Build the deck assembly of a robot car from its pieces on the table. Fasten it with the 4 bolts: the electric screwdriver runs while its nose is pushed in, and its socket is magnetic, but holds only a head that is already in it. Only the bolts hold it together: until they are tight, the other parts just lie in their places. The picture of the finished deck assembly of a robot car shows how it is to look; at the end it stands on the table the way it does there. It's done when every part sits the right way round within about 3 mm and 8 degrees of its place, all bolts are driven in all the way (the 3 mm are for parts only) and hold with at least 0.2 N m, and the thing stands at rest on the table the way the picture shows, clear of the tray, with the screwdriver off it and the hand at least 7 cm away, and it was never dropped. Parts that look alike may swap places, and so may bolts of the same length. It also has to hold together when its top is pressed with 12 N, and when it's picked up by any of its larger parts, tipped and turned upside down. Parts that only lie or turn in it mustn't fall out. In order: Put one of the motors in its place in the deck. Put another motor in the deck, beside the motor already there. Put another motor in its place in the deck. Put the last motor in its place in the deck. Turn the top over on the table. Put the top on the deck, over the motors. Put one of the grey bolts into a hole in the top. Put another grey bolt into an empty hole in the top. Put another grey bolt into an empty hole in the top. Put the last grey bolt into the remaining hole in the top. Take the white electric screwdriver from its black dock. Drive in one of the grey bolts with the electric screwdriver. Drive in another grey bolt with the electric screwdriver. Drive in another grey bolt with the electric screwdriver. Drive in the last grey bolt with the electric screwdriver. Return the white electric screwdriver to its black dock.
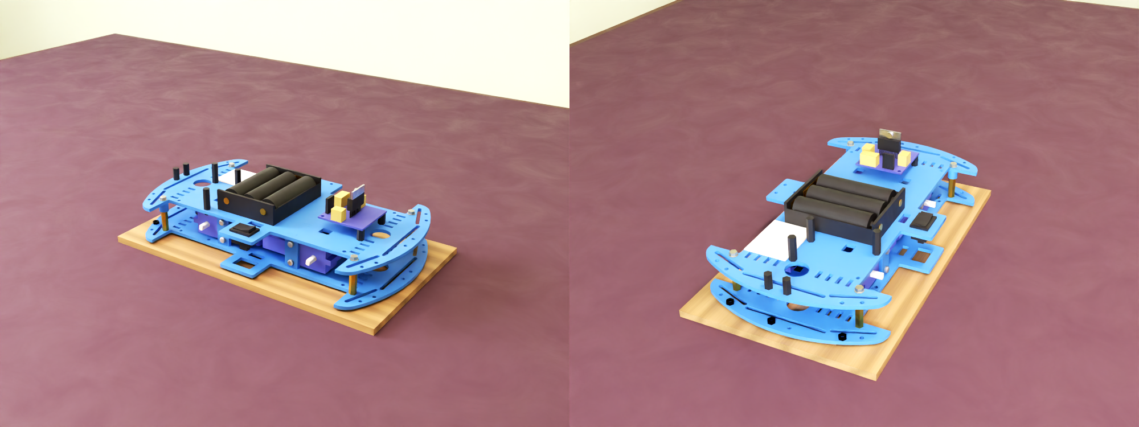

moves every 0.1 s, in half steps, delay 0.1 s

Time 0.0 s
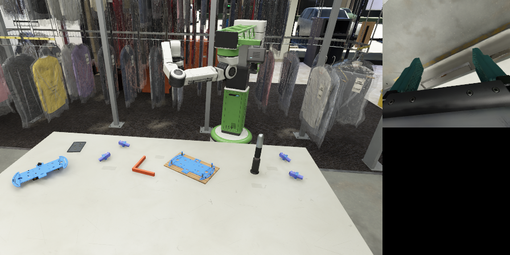C527 R477623683500600500592500460094e483600609

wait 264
B501498502
B505490507
B511480514
B516471521
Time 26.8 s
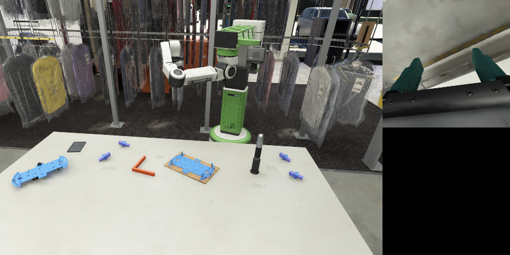C527 R473623679500600500593500462094e481600606

B521462527
B525455532
B528449537
B530446540
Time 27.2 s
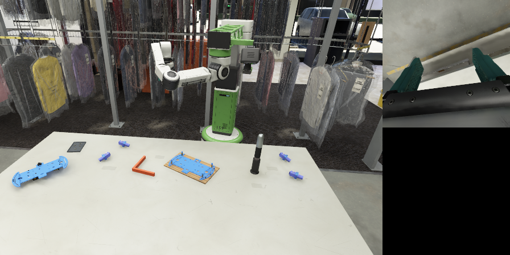C527 R457623665500600500596500471094e472600592

B532444540
B532445540
B529448538
B526452535
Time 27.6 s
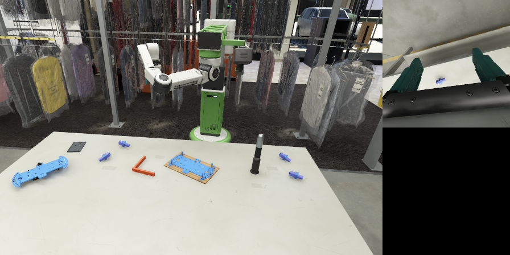C527 R438623645500600500599500483094e462600575

B523458530
B519466524
B513476517
B507486510
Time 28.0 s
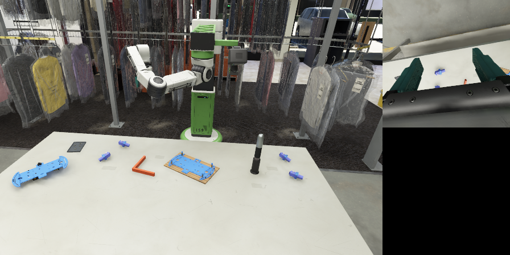C527 R428623631500600500600500491094e457600563

hold
hold
hold
hold
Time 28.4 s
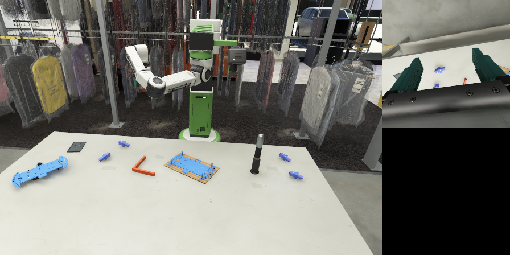C527 R427623630500600500600500491094e456600562

hold
hold
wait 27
R500502500
R498510499500502500500e506498495
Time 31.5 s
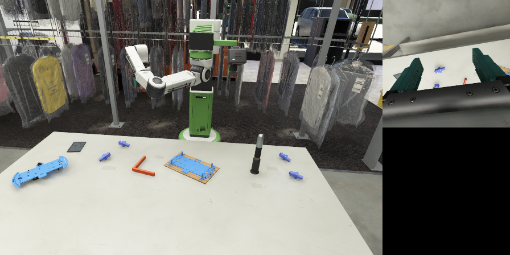C527 R427623630500600500600500491094e456600562

R495520496499506502500e512494489
R488534490499510502500e518492482
R483550487499514502492e521494479
R477560485499520502500e526488477
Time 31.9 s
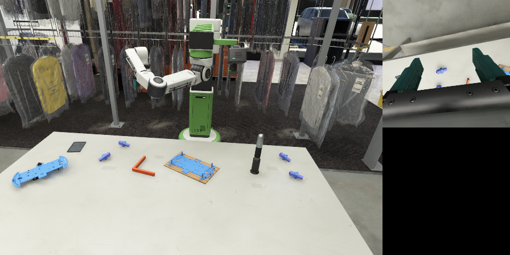C527 R425629629499600499599501486094e460599559

R474572482499524504487e528482477
R466584473501528504500e528486477
R460590467500534506491
R458594460498538506500e521540486
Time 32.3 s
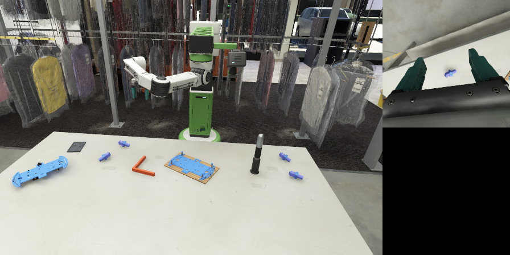C527 R419645624497600499594503467077e465598555

R457590457498542508491
R454580452496546507500
R450574445496550507491
R445560433493552508500e521520487
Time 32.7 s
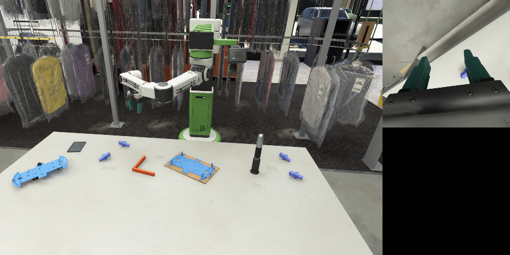C527 R410664614492600499579505438060e469607553

R446550425493556510494
R447540421491558510500
R449532422491558510496e517504491
R456528426491554508500
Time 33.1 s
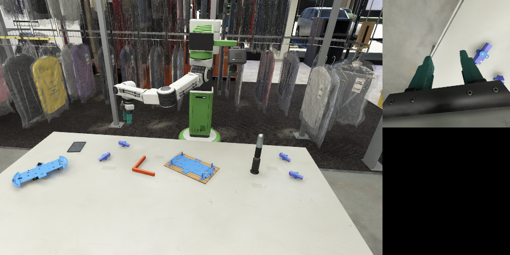C527 R398674598485599498547505412047e473609550

R465526435492546506500
R473526450492536506500
R480524463492526506500
R489524476495516503500
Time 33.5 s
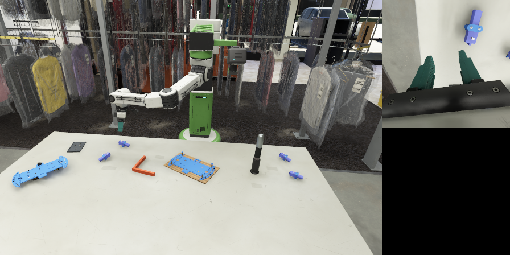C527 R391680585481598498517501401046e476612549

R493522488498508501500
R497518495
R500512500
R500506500
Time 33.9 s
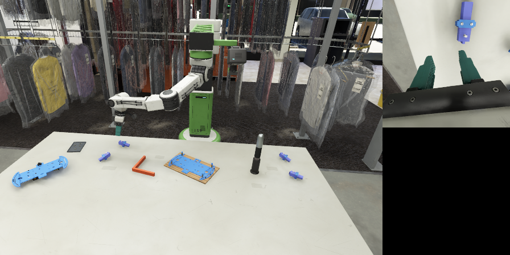C527 R390685582480598497511499401046e476614550

hold
hold
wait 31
R496504499
R493510496
